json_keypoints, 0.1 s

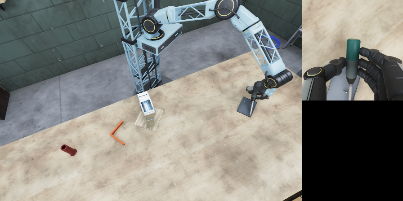R 886 72 71, -11 36 -93, 95 30 0, 25, tips 0 -26 175, 30 23 178, 0 23 178, -30 22 178. Base. Camera 770 -830 970, -42 39 -82, 78 62 -10
{"arm": {"points": [899.6, 29.1, 182.6, 864.4, 65.1, 71.4, 907.7, 78.6, 71.3], "thumb": [0.0, -25.9, 175.2], "index": [30.3, 23.3, 177.8], "middle": [0.0, 22.7, 177.6], "ring": [-30.3, 22.3, 178.0]}, "base": [0.0, 0.0, 0.000]}

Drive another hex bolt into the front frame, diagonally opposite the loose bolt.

{"arm": {"points": [896.3, 34.6, 189.4, 867.9, 72.5, 78.1, 897.2, 81.9, 78.1], "thumb": [0.0, -2.1, 165.3], "index": [30.3, 10.6, 174.0], "middle": [0.0, 10.6, 173.5], "ring": [-30.3, 10.2, 174.0]}}
